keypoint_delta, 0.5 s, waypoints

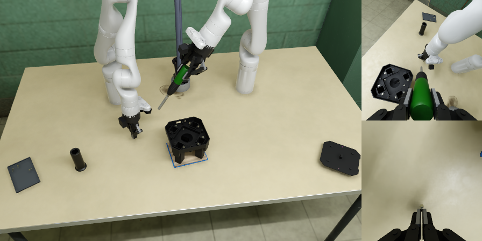R -214 1076 928, -2 100 -2, 62 0 -78, 2. L 11 737 940, -51 86 -5, -50 -25 83, 31. Camera 1121, 0 73 68, 100 1 0

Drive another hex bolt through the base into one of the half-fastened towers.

R452494475573490536563490540 L500499500504503491494499508
